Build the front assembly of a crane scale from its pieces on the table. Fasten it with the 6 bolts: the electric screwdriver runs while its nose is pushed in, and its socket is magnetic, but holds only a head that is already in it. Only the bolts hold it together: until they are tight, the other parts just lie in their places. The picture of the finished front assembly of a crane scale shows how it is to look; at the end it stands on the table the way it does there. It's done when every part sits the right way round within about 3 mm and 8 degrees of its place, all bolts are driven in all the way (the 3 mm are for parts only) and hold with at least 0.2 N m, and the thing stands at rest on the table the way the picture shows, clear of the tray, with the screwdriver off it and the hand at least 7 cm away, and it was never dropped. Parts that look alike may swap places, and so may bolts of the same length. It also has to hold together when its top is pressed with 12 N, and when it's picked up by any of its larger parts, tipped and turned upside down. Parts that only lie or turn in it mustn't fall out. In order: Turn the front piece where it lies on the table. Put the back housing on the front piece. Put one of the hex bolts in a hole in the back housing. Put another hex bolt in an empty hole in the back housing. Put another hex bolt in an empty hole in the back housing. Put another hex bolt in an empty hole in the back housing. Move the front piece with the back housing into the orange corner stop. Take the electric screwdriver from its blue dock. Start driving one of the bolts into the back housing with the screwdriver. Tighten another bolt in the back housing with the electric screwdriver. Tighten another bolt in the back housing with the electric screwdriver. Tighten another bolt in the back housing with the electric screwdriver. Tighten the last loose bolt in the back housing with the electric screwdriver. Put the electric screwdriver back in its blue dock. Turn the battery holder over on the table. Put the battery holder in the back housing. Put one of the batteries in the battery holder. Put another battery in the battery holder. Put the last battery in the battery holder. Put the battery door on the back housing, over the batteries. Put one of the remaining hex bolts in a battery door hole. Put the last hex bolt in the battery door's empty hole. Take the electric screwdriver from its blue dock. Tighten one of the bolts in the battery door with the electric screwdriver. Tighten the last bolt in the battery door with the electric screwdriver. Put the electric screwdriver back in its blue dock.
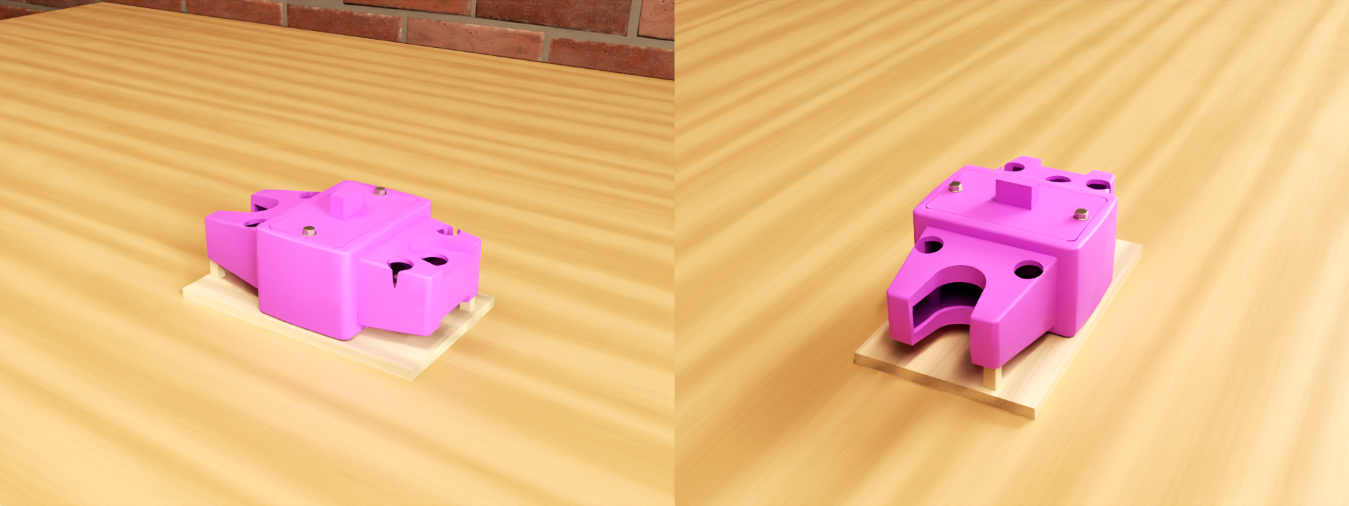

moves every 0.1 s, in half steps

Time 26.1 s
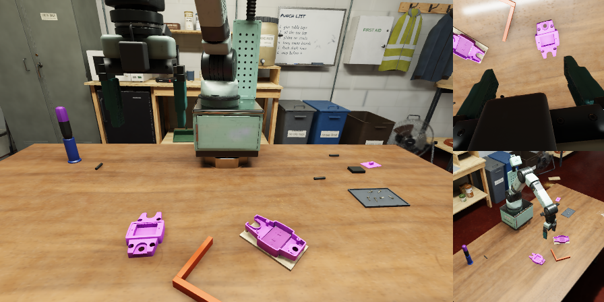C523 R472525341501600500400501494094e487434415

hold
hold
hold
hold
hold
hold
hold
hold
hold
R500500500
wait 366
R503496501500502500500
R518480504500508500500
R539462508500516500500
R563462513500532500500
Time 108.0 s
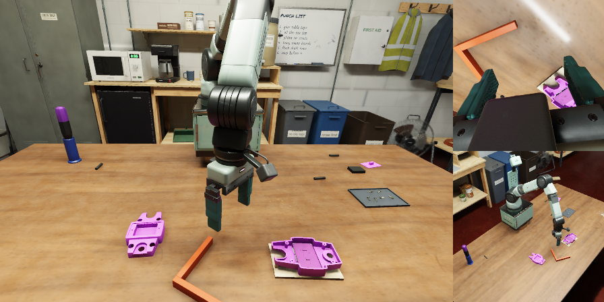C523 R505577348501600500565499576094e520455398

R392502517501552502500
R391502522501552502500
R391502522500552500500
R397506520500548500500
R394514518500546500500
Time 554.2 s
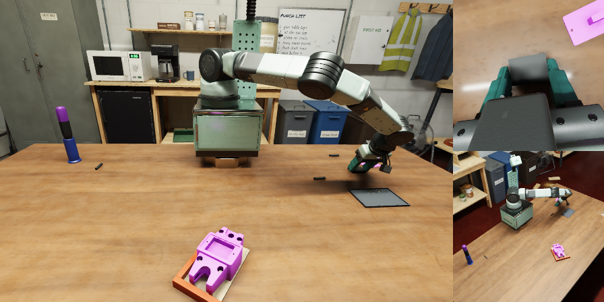C523 R637600448496586551600500507051e569510411

hold
R500500500500500500494
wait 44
R500498500
R498494501
R498490501493500498500
R501488502474500498500
R501488504455500498500
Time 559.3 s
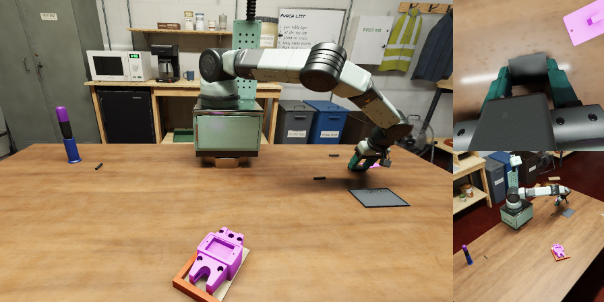C523 R637598448497590544600500507051e569504412

R501488504437500496500e539396571
R498488501427500495500
R498486501418500496500
R498488501414500495500
R500492500411498494500
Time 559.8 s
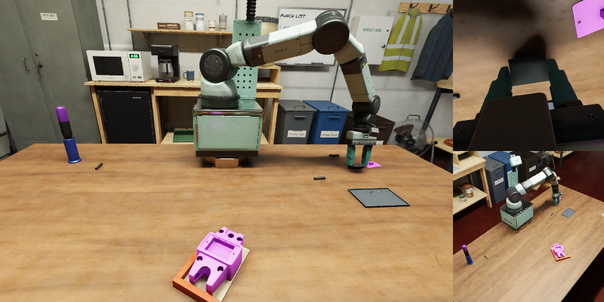C523 R636596449501598480600501506051e581480443

R500498500411498494500
R502502499416500494500
R502504499422500494500
R501506502433500495500
R499506504448500496500
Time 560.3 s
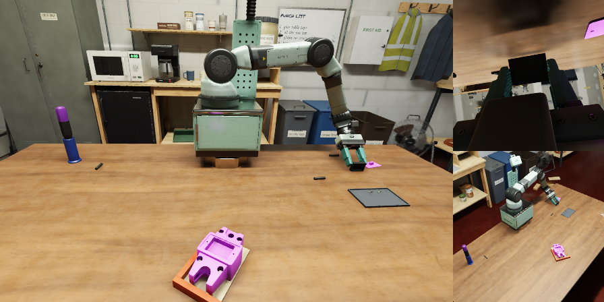C523 R637596449505557418600500507051e588494482

R499506503470500498500
hold
hold
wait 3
R500504500
R500508500
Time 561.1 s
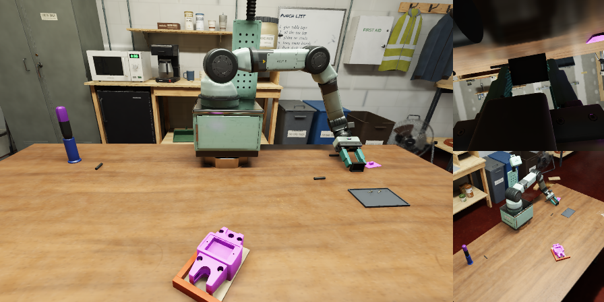C523 R636597449506550414600500507051e588501487

R500508500
R500500500
hold
hold
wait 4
R500500500500500500526
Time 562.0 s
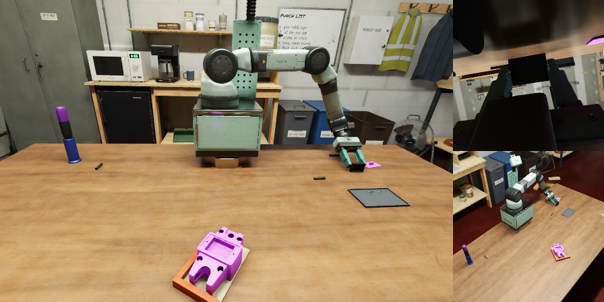C523 R636597449506550414600500507051e588501487

hold
hold
hold
hold
hold
R500498500
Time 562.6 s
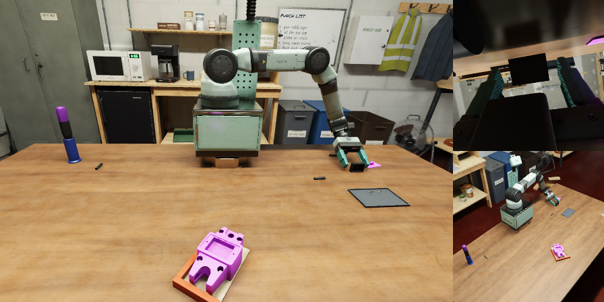C523 R636597449506550414600500507077e588501487

R501490502
R500488500511500503500
R501492496539500504500
R501496491565500504500
R499500492575500504500
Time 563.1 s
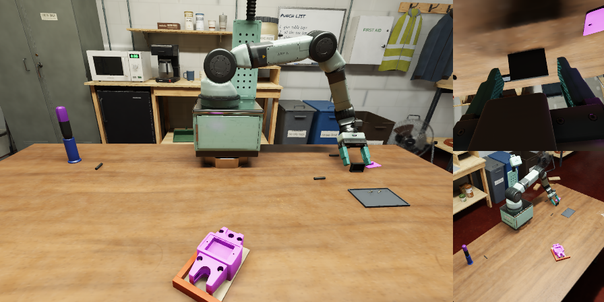C523 R637595448505574433600500507077e587489476

R499504496578500506500
R499504498578500506500
R501502502576500506500
R499502503576500506500
R500500500578502506500
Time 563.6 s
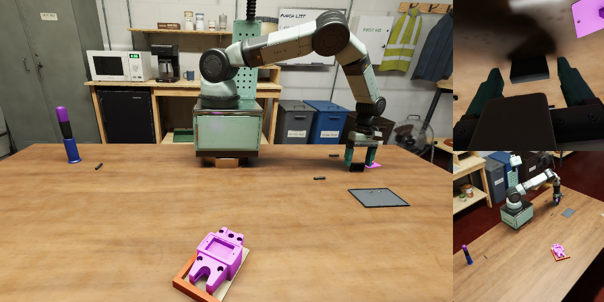C523 R636596448499600496600501507077e580481438

R499498498577502504500
R500498494575500502500
R500502487566500503500
R499506485552500504500
R499506490530500501500
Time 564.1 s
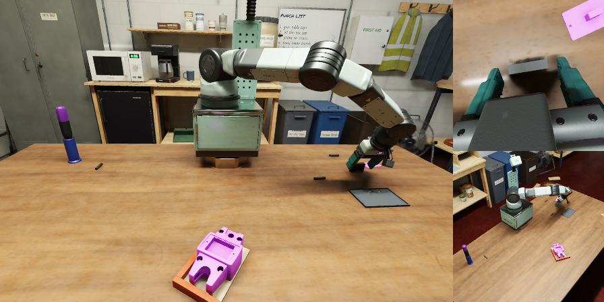C523 R637596446497587549600500507077e568504411

hold
hold
hold
hold
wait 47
R500504500
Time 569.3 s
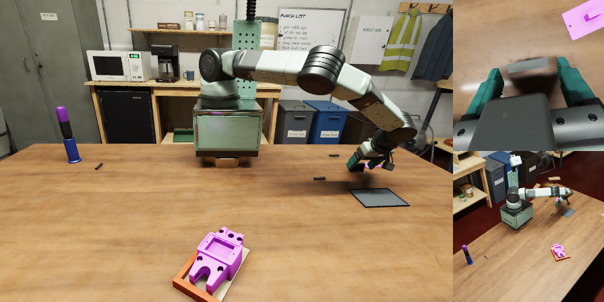C523 R637596446497586551600499507077e567506410

R500514500501500502500
R500520500
R501516502
R502508499
hold
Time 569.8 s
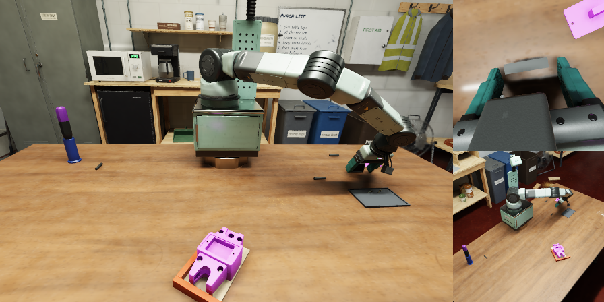C523 R637599446496586551600500507077e568509411

hold
R500500500500500500468
hold
hold
hold
hold
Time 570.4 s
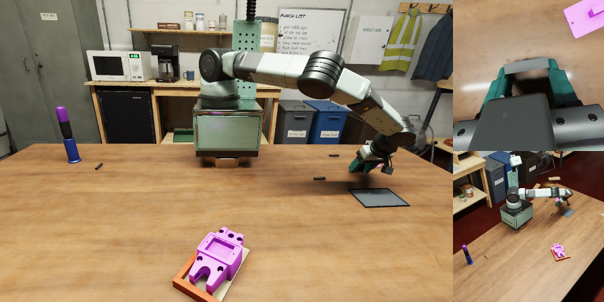C523 R637599446496586551600500507051e568509411

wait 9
R500496500
R500490500496500499500
R500488500478500499500
R499492498457500498500
R499492498440500497500
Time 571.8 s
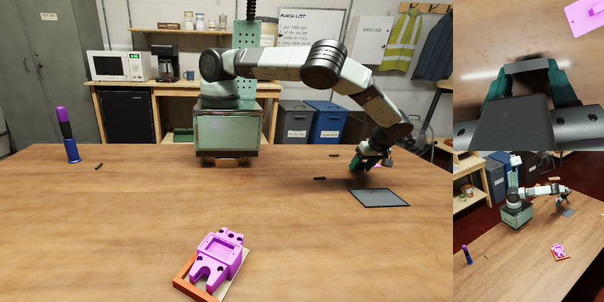C523 R637598446497591541600500507051e570500414

R499490496429500496500e545396597
R499492498420500495500
R499494498416500494500
R502494499413500493500
R503496501411500494500
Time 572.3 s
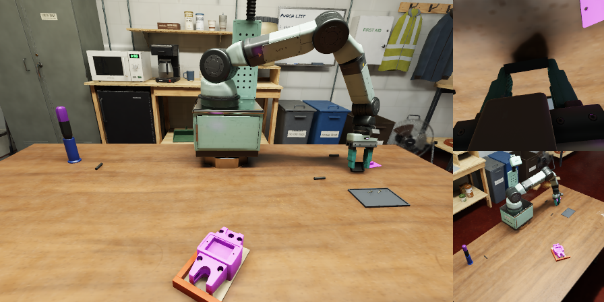C523 R636597445502595468600500506051e583480450

R501500502414500495500
R501504502420498495500
R501506504433498495500
R503506508444500496500
R501504504465500497500
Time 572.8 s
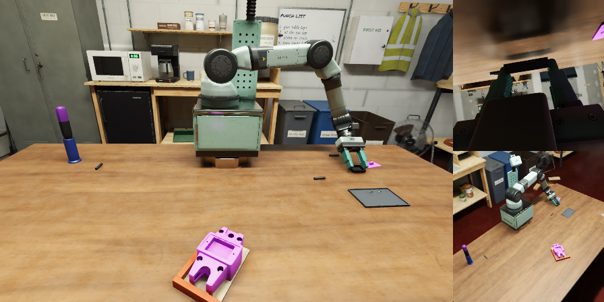C523 R636597446505555417600500506051e588498485

hold
hold
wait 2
R498502501
R500504500
R502506499
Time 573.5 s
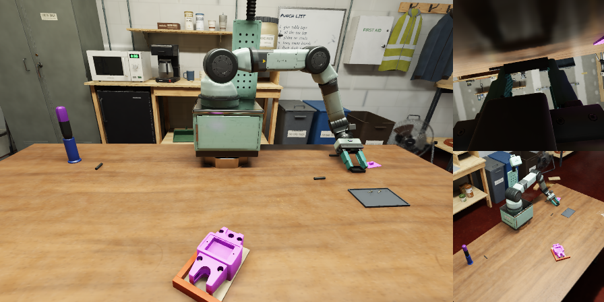C523 R636598446506551414600500507051e588501487

R500506500
R500506500
R500506500
R500504500
R500500500
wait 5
R500500500500500500521
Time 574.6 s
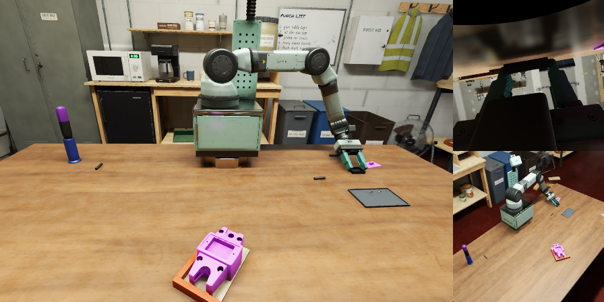C523 R636599446506551414600500507051e588502487

hold
hold
hold
hold
R500496500
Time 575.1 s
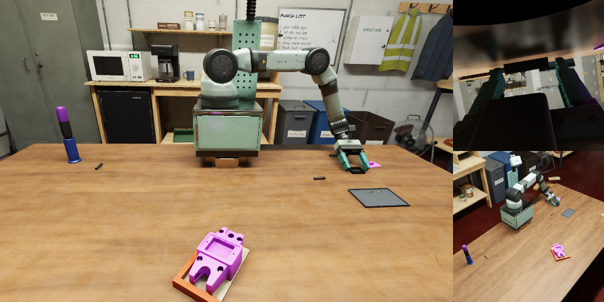C523 R636599446506551414600500507072e588502487

R500488500
R500480500
R500476500
R500482500
hold
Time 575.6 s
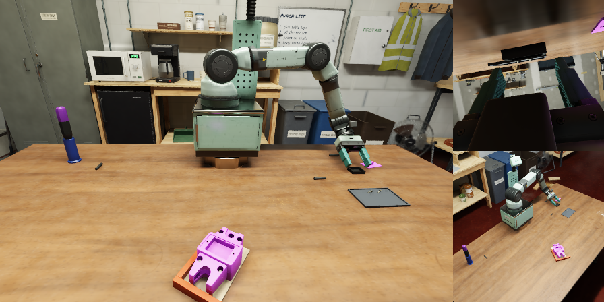C523 R636594446506551414600500507072e588498487

hold
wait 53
R500500500500500500460
R499496503513500502460
R499492504530500502460
R499492504547500503460
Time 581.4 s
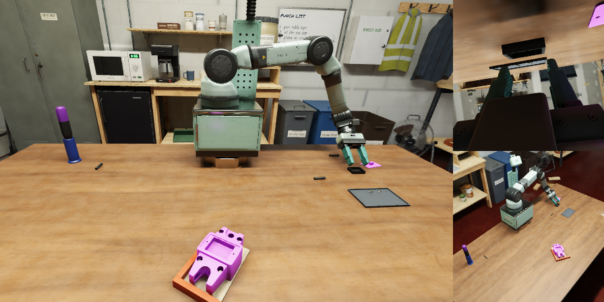C523 R636593446505562422600500507044e587492483

R497500509558500504463
R497502511563502504500
R499502515563500506500
R501500515565500506500
R501498515565500504500
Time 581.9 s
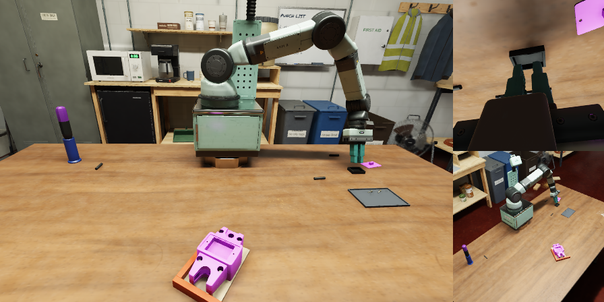C523 R636593450502595467600501507014e584478457

R501496515560500503500
R500492513558500504500
R503492508541500503500
hold
R499500503
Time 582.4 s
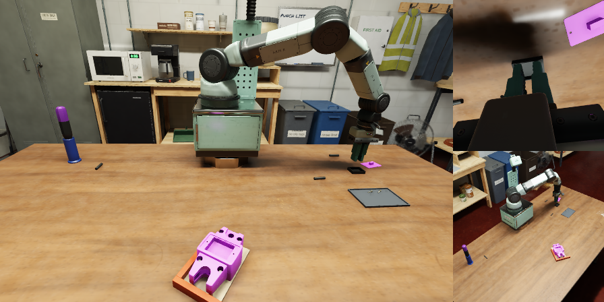C523 R637592452500600500600500507014e578480434

hold
hold
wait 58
R501510491
R501528472
R501540464500502500500
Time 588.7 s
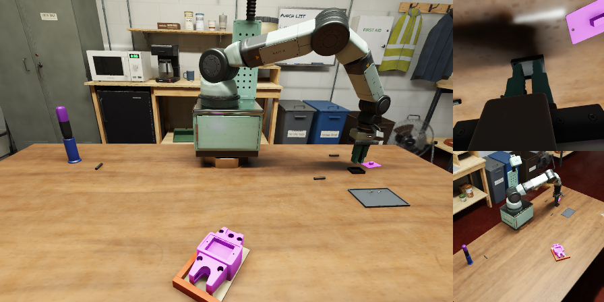C523 R636594450500600500600500507014e578482433

R499538479
R500528494
R500516500
R499506498
hold
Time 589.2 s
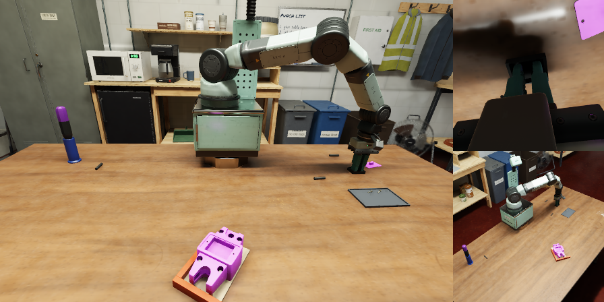C523 R636601447500600500600500506014e579487432

R500500500500500500518
hold
hold
hold
hold
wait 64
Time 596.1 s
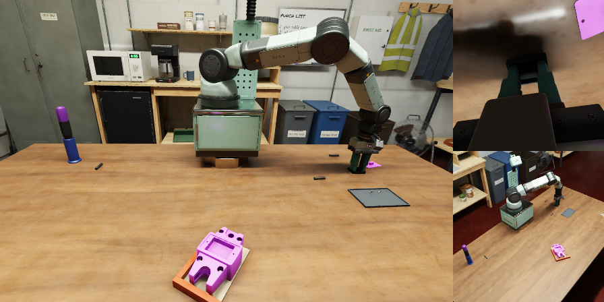C523 R636601447500600500600500506026e579487432

R491488492
R478470484500504500500
R461460467499516498500
R443462449499530498500
R428464436498544501500
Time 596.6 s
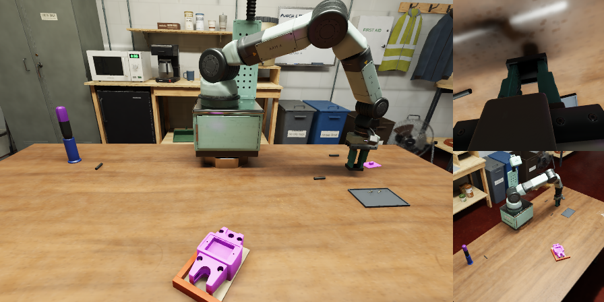C523 R627593439501600500600499491026e573476428

R421470436498550501500
R420472438498552501500
R418474439498554501500
R418478439497558499500
R419484441497562499500
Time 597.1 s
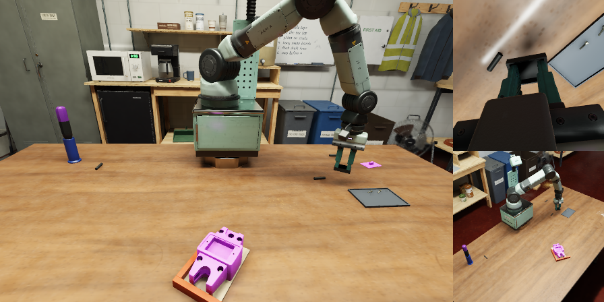C523 R605586422501600497582498444026e562460423

R421488440498566501500
R424490437500566500500
R423488435500568500500
R419486434500572500500
R418486439500570500500
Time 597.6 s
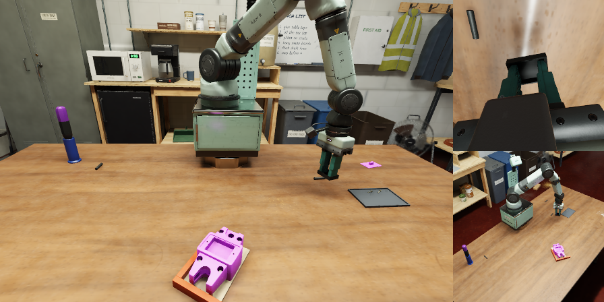C523 R587583407500600497539497408026e551452420

R418488439503570501500
R422486437503572501500
R424488437502574499500
R427488438502572499500
R424488437504572499500
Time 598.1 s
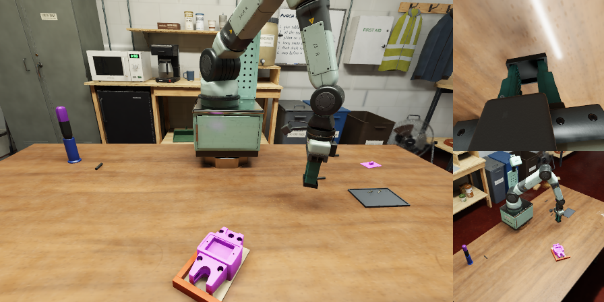C523 R566580390498600500473499404026e539448413

R425490439504570499500
R423492435504572499500
R423492433506572498500
R424496437506570498500
R423498435506570498500
